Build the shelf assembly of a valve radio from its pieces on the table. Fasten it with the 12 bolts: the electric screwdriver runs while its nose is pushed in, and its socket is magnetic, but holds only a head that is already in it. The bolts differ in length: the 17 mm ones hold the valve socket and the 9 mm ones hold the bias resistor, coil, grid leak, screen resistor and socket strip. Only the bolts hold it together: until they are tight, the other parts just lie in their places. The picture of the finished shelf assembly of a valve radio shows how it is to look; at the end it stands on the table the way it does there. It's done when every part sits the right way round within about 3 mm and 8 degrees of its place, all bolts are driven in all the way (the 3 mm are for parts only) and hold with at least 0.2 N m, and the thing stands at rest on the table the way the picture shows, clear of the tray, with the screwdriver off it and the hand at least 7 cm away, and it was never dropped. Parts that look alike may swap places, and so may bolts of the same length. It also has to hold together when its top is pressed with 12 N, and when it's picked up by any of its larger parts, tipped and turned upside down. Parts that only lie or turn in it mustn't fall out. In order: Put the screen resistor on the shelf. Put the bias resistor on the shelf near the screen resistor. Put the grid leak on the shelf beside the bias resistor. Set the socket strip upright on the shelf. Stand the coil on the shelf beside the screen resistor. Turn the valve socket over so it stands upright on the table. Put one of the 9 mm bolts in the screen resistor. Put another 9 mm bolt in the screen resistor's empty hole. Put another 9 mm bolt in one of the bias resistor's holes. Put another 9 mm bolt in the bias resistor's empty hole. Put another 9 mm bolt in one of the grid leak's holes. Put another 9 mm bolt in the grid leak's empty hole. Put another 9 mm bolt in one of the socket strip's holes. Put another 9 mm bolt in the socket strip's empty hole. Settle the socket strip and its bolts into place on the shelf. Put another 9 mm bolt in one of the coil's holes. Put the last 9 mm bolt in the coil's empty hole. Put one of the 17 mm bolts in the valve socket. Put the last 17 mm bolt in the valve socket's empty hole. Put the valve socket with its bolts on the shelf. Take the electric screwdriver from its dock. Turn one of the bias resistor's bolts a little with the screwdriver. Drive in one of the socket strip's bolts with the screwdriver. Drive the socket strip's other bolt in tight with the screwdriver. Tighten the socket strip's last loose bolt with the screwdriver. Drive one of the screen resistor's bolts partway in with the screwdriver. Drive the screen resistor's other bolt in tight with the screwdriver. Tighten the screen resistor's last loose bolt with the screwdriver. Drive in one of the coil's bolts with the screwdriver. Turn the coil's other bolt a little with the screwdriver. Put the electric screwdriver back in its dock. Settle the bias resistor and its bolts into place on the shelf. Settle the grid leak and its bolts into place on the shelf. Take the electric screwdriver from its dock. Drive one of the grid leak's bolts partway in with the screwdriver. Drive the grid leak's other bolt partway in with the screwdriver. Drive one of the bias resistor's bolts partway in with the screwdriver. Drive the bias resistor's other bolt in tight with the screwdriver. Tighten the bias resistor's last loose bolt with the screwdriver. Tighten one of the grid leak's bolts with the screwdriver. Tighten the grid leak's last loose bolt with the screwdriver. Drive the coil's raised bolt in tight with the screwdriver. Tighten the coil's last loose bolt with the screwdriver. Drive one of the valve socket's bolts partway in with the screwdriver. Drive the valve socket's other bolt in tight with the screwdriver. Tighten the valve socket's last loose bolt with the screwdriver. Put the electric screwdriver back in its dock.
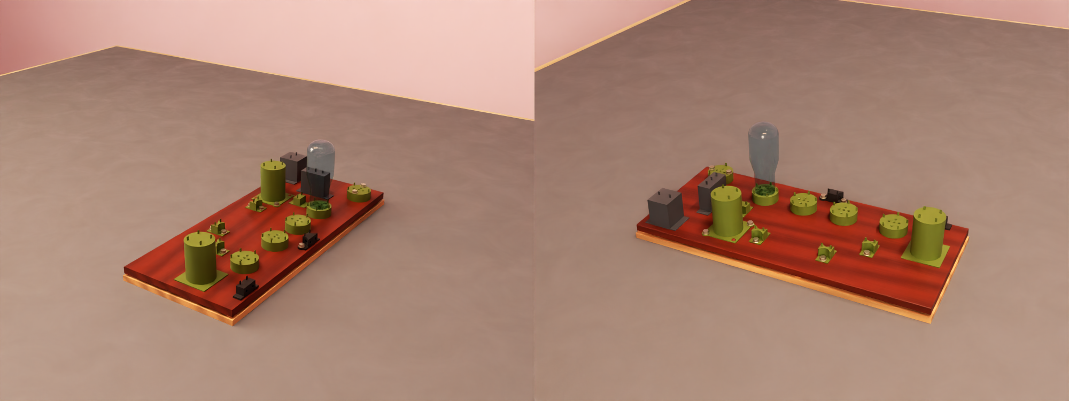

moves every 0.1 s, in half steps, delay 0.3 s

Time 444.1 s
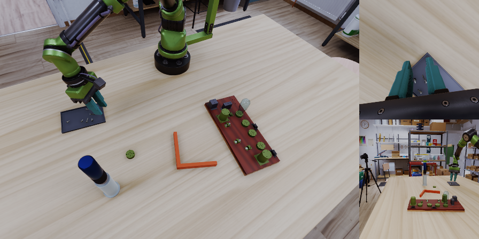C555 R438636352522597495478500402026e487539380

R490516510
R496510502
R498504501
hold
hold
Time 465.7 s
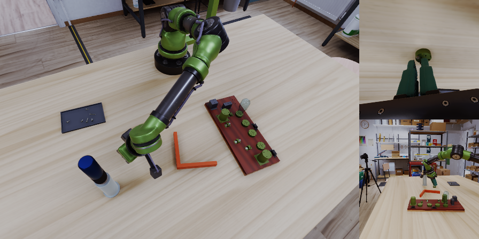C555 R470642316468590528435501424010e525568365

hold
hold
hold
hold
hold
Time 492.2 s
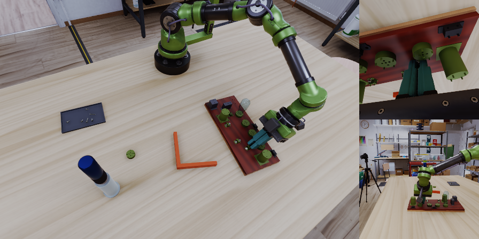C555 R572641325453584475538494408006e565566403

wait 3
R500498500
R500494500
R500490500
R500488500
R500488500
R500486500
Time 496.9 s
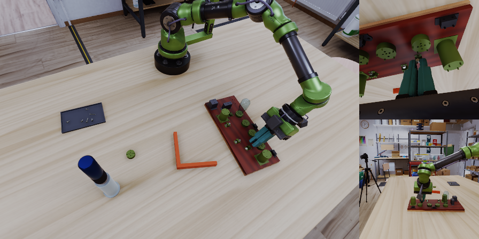C555 R572637325453584475538494408006e564563403

R462476498
R443482497
R431488494
R421494493
R417498493
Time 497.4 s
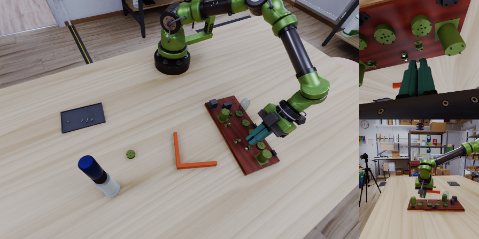C555 R566633324453584475538494408006e562559405

R419506494
R424518494
R435530494503502501500
R450536496
R465538499500500500500
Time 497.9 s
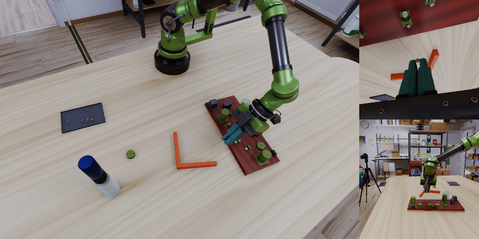C555 R545633323453584475538494408006e557550405

R478534501
R488526500
R495518498
R497510499
hold
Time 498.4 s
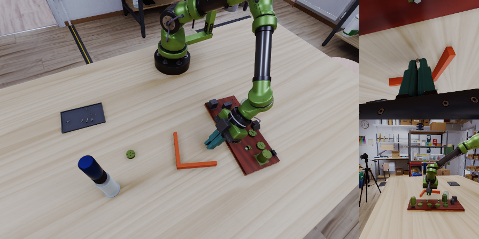C555 R534642322452585476538495407006e555551401

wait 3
R500500500
hold
R500504500
R500506500
R499506498
R499506498500500500515
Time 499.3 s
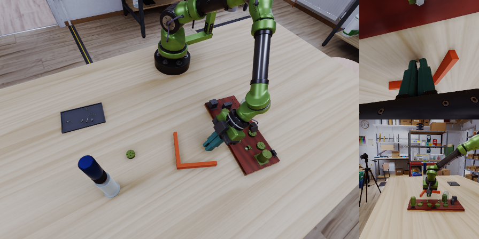C555 R534644322452585476538495408006e556552400

R500504500500500500504
hold
hold
hold
hold
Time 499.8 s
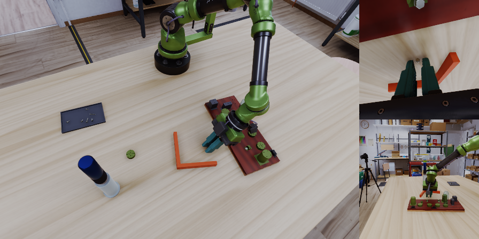C555 R534645322452585476538495408021e556553400

hold
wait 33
R500496500
R502484499
R507472501502500499525
R519458501504500495500
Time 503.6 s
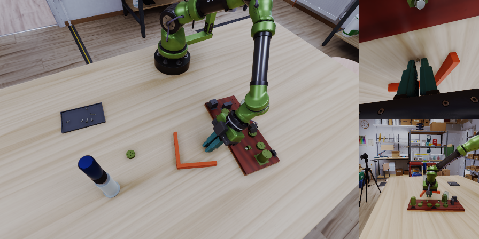C555 R534645322452585476538495408010e556553400

R534452500506500490500
R556458499509500484500
R577470499513500477500
R590486501515500473500
R591500503515500473500
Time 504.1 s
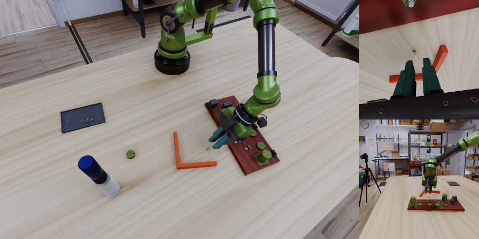C555 R539635322457588479537496407024e553548401

R582508503513500477500
R567514502510500481500
R548520501508500486500
R529522503506500490500
R515520503
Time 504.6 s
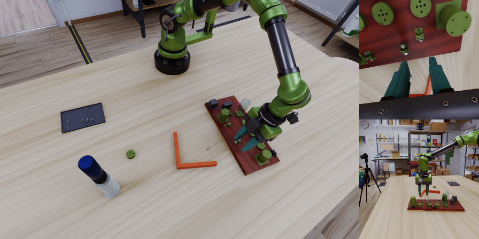C555 R562634322478597490537499407035e550549396

R505514502
R502508499
R500502500
hold
hold
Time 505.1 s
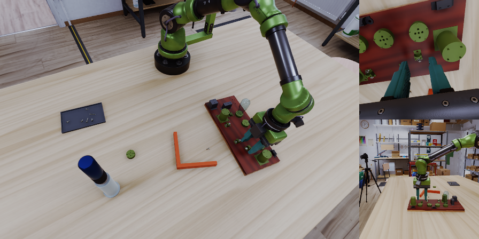C555 R568638323484598494537500407035e551552393

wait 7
R500500500500500500484
R500504500500498500500
R502510499
R502512499500498500500
R500512500
R500510500
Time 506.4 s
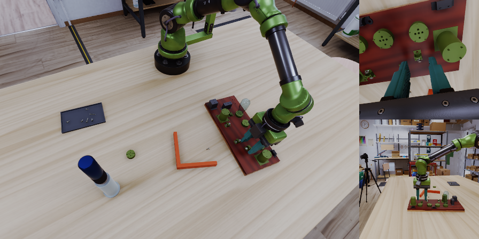C555 R568639323484598494537500407035e551552393

R500510500500500500481
hold
hold
hold
hold
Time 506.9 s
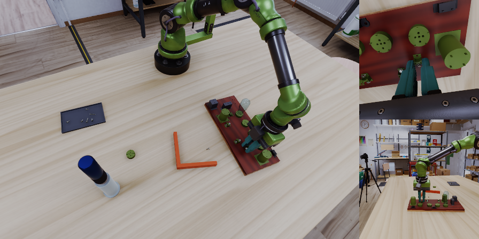C555 R568641322484598493538500408012e551553393

hold
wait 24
R500502500
R500498500
R500496500
R500494500
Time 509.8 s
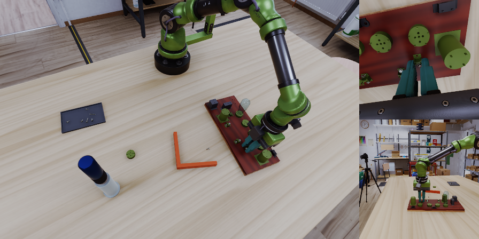C555 R568641322484598493538500408012e551553393

R500492500
hold
R503496501
R504498503
hold
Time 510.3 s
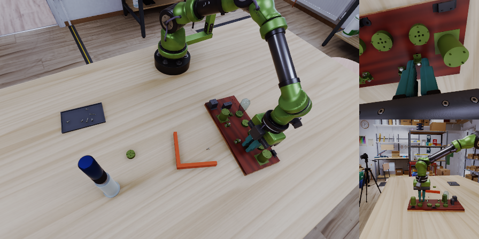C555 R568640323484598493538500408012e551553393

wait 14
R500502500
hold
R500502500
R500502500
R500504500499500498500
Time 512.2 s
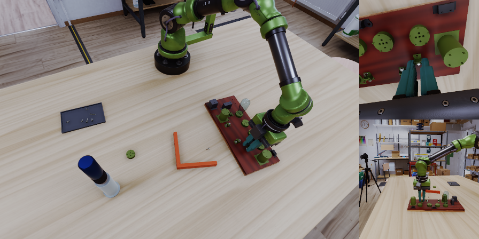C555 R569640323484598493538500408012e551553393

hold
hold
hold
hold
hold
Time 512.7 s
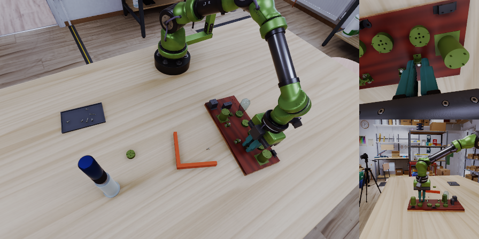C555 R569641323485599493538499408012e551553393

hold
hold
R500502500
R500504500
R500504500500500500515
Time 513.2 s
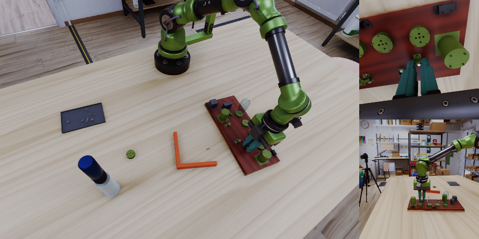C555 R569641323484599493538500408012e551553393

R500504500500500500504
R500502500
hold
hold
hold
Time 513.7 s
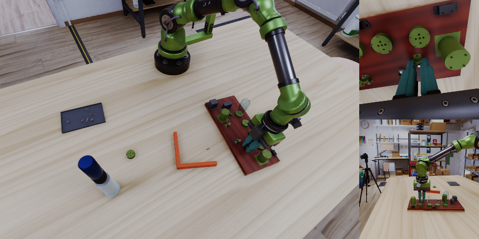C555 R569641323485599493538499408013e551553393

hold
hold
hold
hold
hold
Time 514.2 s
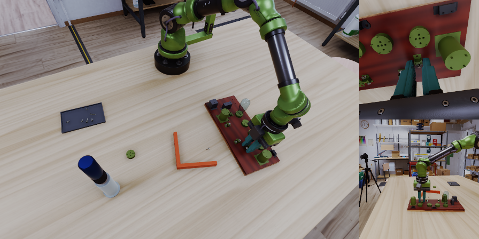C555 R569642323485599493538499408016e551553393

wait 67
R500500500500500500484
hold
hold
hold
hold
hold
hold
hold
hold
hold
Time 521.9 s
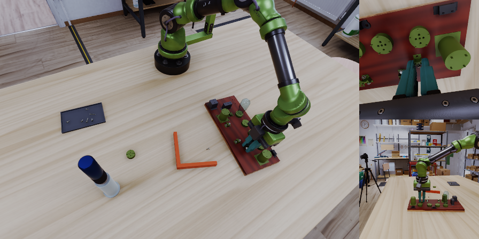C555 R569642323484599493538499408012e551553393

hold
hold
hold
R500496500
R500494500
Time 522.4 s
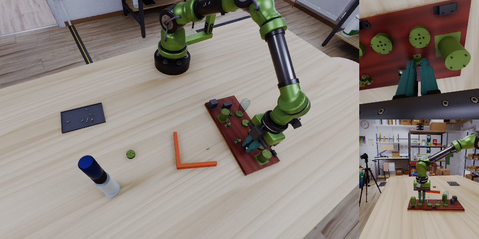C555 R569642323485599493538499408012e551553393

R500494500
R500494500
hold
hold
hold
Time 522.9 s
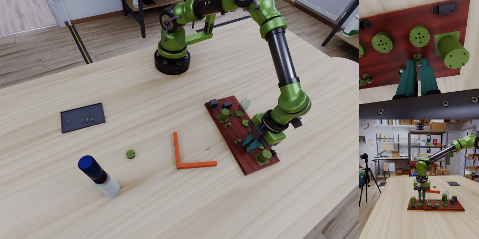C555 R569641323484599493538499408012e551553393

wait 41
R500502500
hold
R500502500
R500502500
R500502500
R500502500
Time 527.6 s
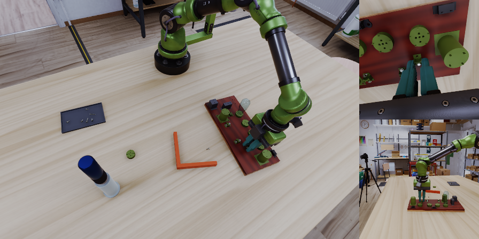C555 R569640323485599493538499408012e551553393

R500502500
R500504500
hold
R500502500
R500502500
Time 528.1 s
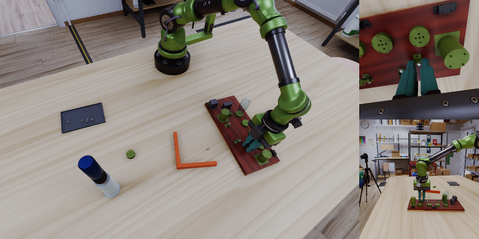C555 R569641323485599493538499408012e551553393

hold
hold
hold
Re493498495
hold
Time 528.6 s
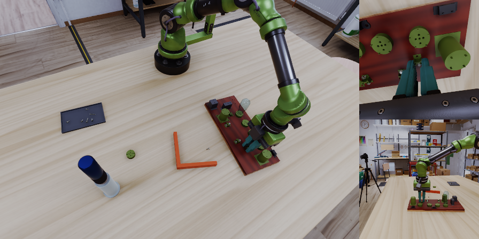C555 R569642323485599493538499408012e551553393

hold
hold
hold
hold
hold
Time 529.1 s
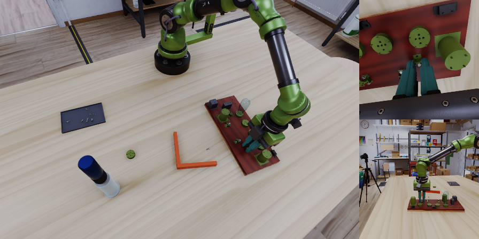C555 R569642323485599493538500408012e550553392

hold
hold
hold
hold
hold
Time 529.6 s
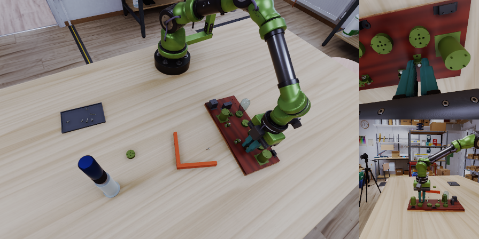C555 R569642323484599493538500408012e550553392

hold
hold
hold
hold
hold
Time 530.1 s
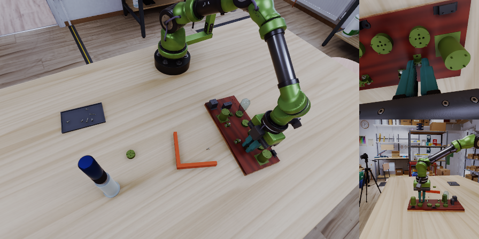C555 R569642323484599493538500408012e550553392

hold
hold
hold
hold
hold
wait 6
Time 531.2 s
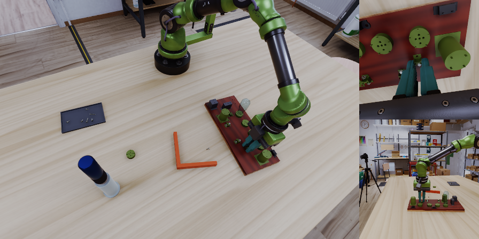C555 R569642323484599493538500408012e550553392

hold
hold
hold
hold
hold
hold
hold
R500500500500500500514
R500500500500500500504
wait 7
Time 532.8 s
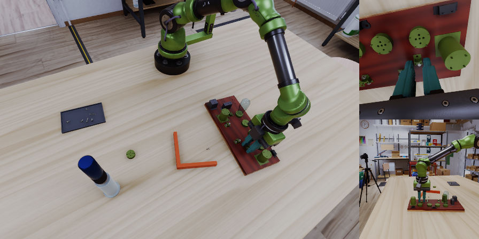C555 R569642323484599493538500408016e550553392

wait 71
R500488500
R496474500500500500510
R480466502503500496500
R462468500504500491500
R442476502506502485500
R425488505508502482500
R421500505510500481500
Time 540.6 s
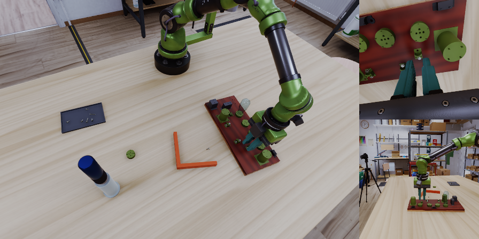C555 R567637323485599494538500408018e549550393

R422508504510500481500
R435520501507500485500
R447528499505500488500
R466532500504500491500
R478532501
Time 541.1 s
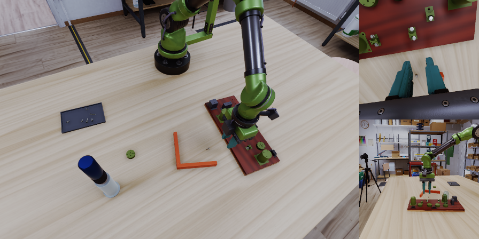C555 R548635324502600501538500407026e534539390

R489526501501500497500
R495516498
R500508500
hold
R500500500
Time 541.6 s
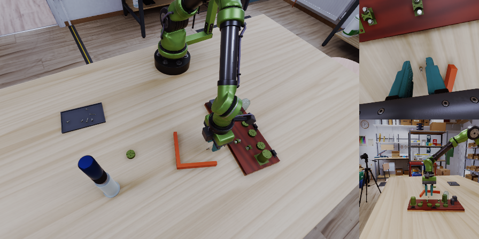C555 R539642324509599504538500407026e529540385

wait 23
R500500500500500500484
hold
hold
hold
hold
